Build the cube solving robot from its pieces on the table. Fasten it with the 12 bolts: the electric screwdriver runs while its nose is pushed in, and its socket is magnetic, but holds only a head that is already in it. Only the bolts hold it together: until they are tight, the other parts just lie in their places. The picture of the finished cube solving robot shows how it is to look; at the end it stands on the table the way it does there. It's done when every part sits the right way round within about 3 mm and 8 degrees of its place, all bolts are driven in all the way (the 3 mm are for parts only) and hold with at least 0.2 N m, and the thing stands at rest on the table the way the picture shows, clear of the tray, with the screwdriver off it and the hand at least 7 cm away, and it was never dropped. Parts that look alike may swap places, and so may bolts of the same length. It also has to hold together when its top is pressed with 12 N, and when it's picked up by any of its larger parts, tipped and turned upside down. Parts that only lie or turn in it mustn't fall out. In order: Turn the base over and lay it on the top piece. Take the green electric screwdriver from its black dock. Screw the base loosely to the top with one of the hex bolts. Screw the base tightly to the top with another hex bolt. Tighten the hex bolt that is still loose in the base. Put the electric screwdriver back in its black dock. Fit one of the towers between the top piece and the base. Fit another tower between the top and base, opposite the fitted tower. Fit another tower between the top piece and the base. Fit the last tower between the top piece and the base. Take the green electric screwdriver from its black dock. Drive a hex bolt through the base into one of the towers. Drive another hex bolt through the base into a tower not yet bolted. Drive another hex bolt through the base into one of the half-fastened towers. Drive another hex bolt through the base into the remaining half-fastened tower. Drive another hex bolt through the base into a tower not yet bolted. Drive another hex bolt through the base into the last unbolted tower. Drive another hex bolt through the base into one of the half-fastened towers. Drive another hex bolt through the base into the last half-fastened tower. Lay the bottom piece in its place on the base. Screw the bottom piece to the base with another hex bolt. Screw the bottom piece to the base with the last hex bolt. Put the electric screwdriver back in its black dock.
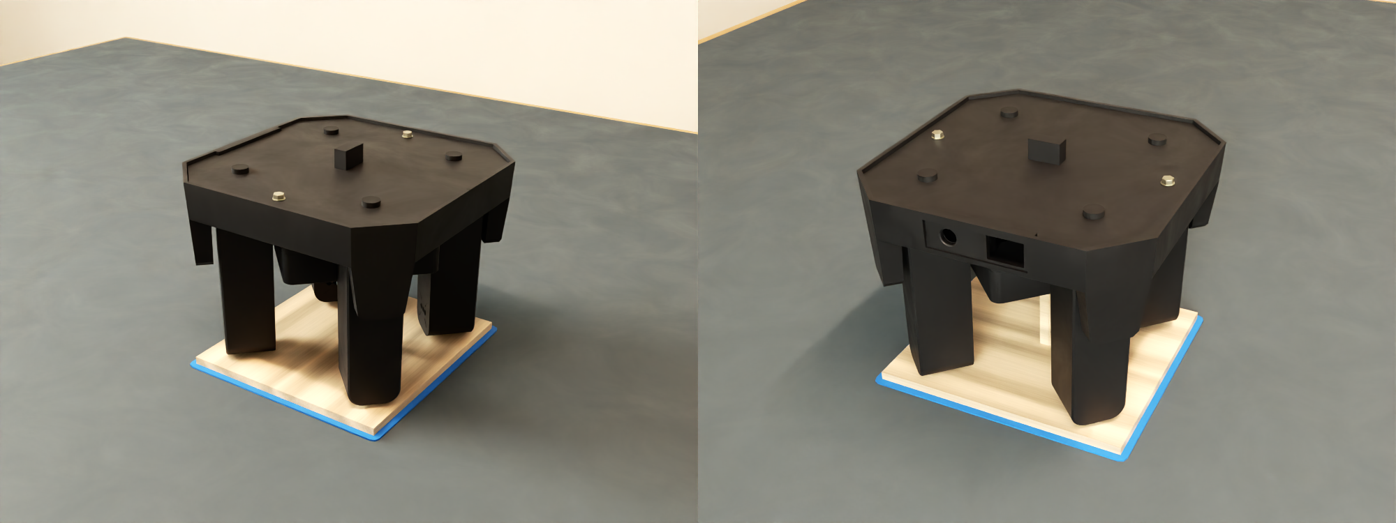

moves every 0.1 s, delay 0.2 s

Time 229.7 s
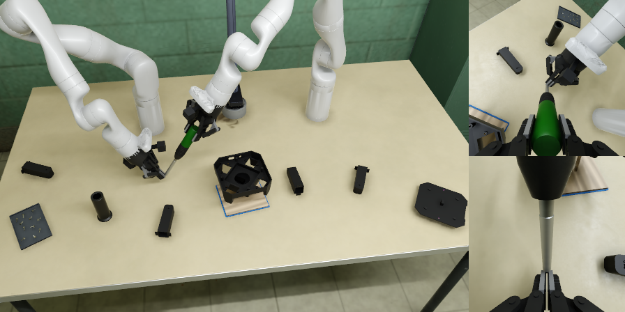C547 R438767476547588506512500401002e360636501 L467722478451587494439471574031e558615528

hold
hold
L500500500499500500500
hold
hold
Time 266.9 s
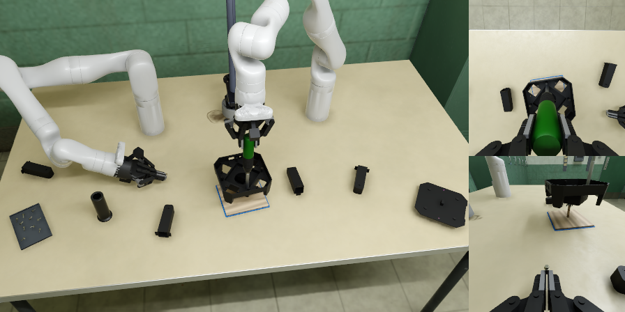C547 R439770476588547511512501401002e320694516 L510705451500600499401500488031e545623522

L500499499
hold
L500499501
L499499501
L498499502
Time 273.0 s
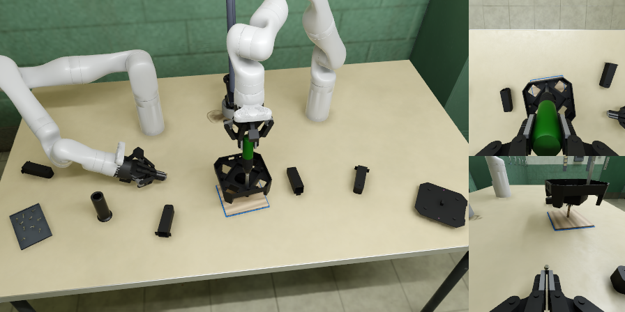C547 R439770476588547511512501401002e320694516 L510706451501600500401501488031e544623521

hold
L500500500
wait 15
L500500500500499500500
L500500500500497500500
L500500500500495500500
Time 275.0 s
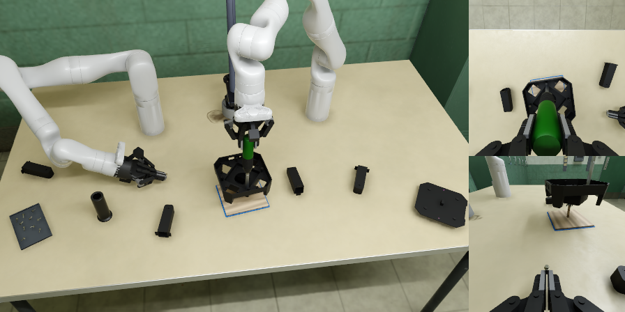C547 R439770476588547511512501401002e320694516 L510706451501600500401500487031e544623521

L500499500
hold
L500498500
L500497500
L500496500
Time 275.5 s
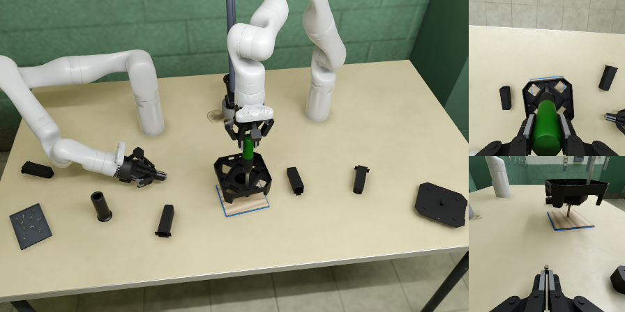C547 R439770476588547511512501401002e320694516 L510706451501600500402500483031e544623521

L500495500
L500494500
hold
hold
hold
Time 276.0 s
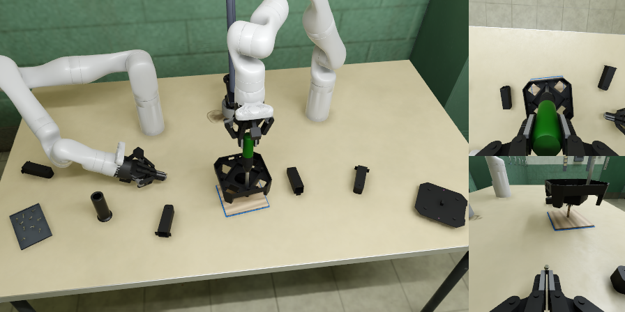C547 R439770476588547511512501401002e320694516 L510704451500600500401500483031e544623521

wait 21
L500498500
L500496500
L500492500
L500486500
L500478500500502501500
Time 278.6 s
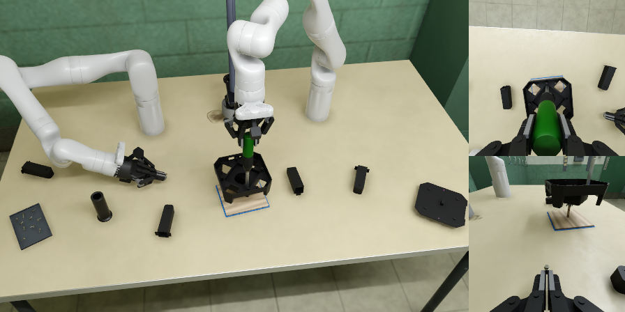C547 R439770476588547511512501401002e320694516 L510704451501600500401501483031e544623521

L498471502501503501500
L493470506500503503500
L486474512500503505500
L476483519499502509500
L466492527499501512500
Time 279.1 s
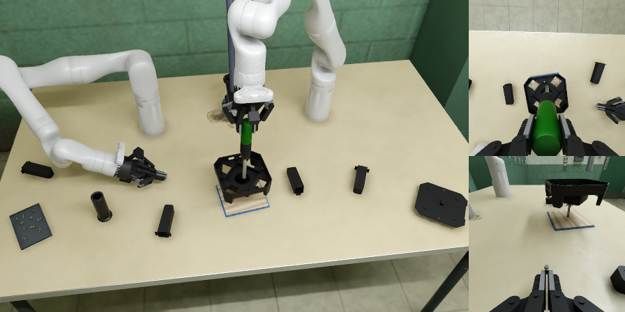C547 R439770476588547511512501401002e320694516 L508691453497600500401497487031e546623521

L462504532499500514500e510482532
L462513532499500514500
L466521529498500514500
L470525526499500513500
L474527524499500512500
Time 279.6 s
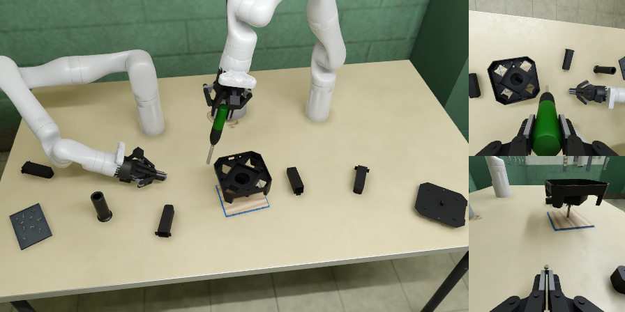C547 R439770476588547511512501401002e320694517 L489692467475597498404475488031e550615534

L476531522499500512500e505494516
L478532519499500512500
L484528512499500509500
L488522507499500506500
L493515503
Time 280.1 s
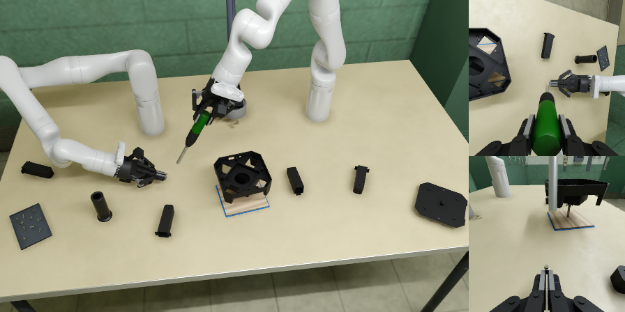C547 R439770476588547511512501401002e320694516 L475708478455589496412454489031e554611542

L496509501500499502500
L499503500
L500500499
hold
hold
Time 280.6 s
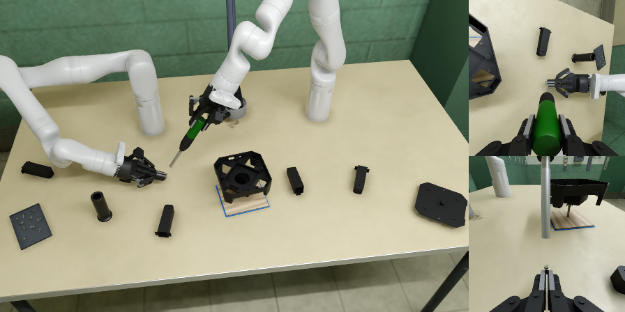C547 R439770476588547511512501401002e320694516 L472714480451587494414450489031e554612541

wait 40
L500500500
L499504500
L498507500
L497509500
L496508499
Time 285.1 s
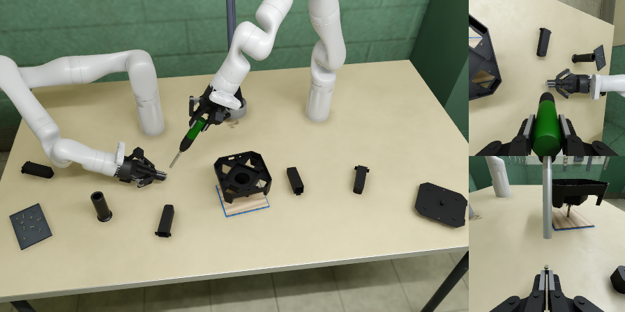C547 R439770476588547511512501401002e320694516 L472715479451587494414450489031e554612541

L496508499
L496507500
L496505500
L497504500
L498503500
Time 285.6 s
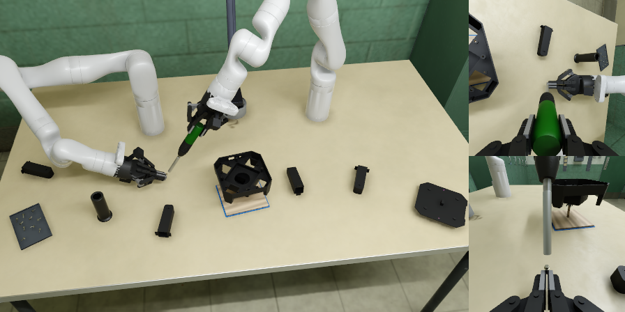C547 R439770476588547511512501401002e320694516 L470720479451587494414451489031e551613539

L498502500
L498502500
hold
R500499500 L499500500
L499500499
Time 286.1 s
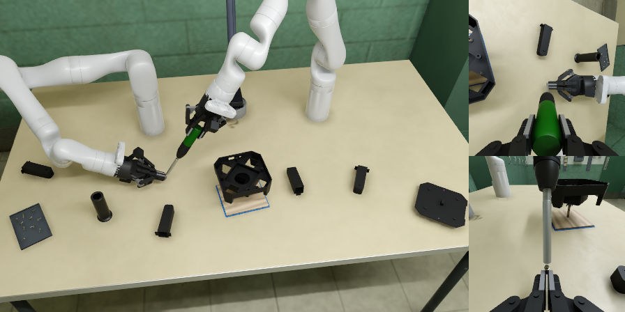C547 R439770476588547511512501401002e320694516 L469722479451587494414451489031e550614538

hold
L499500500
hold
L500501500
L500501500
L499501500
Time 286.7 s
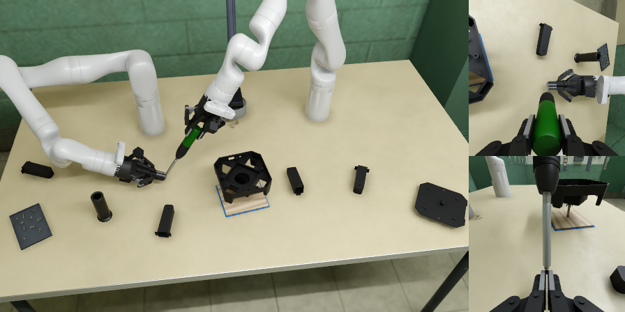C547 R439770476588547511512501401002e320694516 L468722479451587494414450489031e550614537

hold
hold
hold
hold
hold
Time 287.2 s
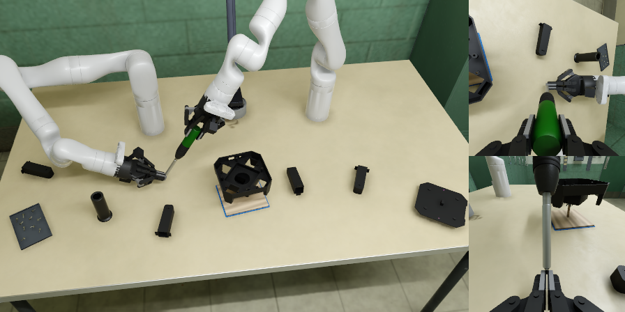C547 R439770476588547511512501401002e320693516 L468723479450587494414450489031e549614537

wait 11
R500499500500500501500
R500499499499500505500
R499498499499500509500 L499500500
R499497499499500511500
R499497500498500513500
R499497500498500516500 L499499500
R498496499498500514500 L499499500499502500500
